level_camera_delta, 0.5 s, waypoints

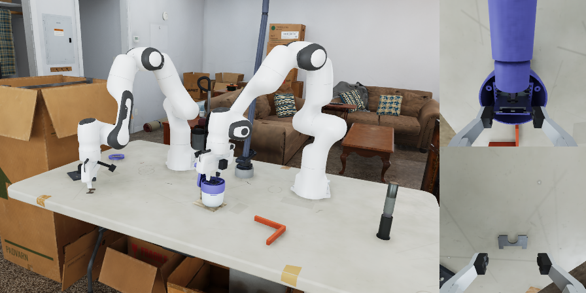R -553 616 1436, 0 100 0, 11 0 -99, 64. L -4 524 1338, -7 100 4, 62 2 79, 49. Camera 662, 1 28 96, 100 -4 0

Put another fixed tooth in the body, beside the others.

R500500500 L500510500500500500489
